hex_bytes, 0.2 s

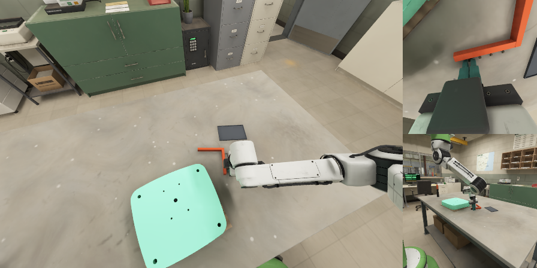R 138 613 220, 3 99 14, 0 -14 99, 6. Base. Head -20 56. Camera 1388, 0 83 56, 100 0 0

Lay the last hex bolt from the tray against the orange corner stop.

800800800800800800C95800800800800800
